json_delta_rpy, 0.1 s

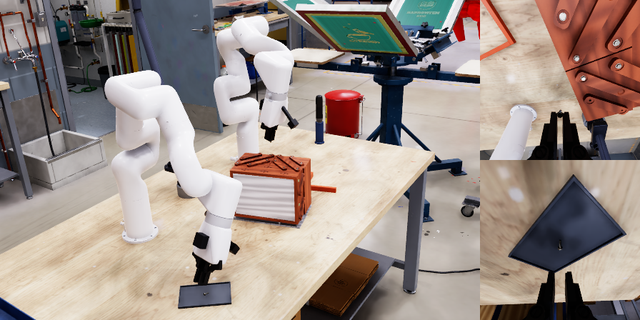R 476 -471 72, -8 -46 -88, 98 -18 0, 12. L 321 123 269, -23 1 -97, -13 -99 2, 6. Camera 1299 -1315 907, -57 73 -39, 80 59 -7

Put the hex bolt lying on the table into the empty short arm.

{"left": {"position": {"x": -5.6, "y": -13.1, "z": -0.3}, "rotation": {"roll": -0.1, "pitch": -1.7, "yaw": -3.7}, "grip": 0.00}}
